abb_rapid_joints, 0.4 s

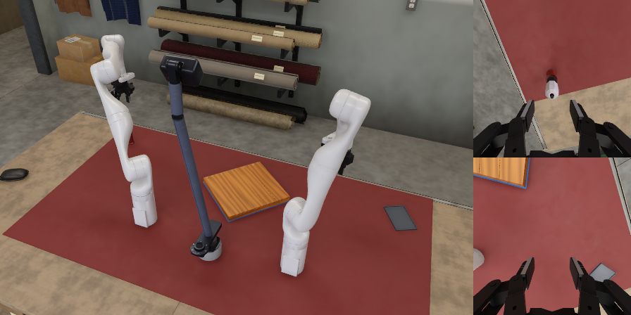R joints -42 18 -38 107 12 60 59, 419 -400 981, 0 1 -100, 87 -49 0, 56. L joints -50 49 -27 44 20 91 136, 529 725 1020, -1 -2 -100, -96 26 1, 56. Camera -997 -499 2074, 74 29 -60, 37 -93 1
T_ROB_R: MoveAbsJ [-41.7,17.9,-38.5,106.9,12.3,59.8,59.1], vmax, fine, tool0;
T_ROB_R: g_MoveTo 55.7;
T_ROB_L: MoveAbsJ [-49.5,48.6,-26.8,44.4,19.5,91.0,136.5], vmax, fine, tool0;
T_ROB_L: g_MoveTo 55.8;

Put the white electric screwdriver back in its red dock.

Stop;
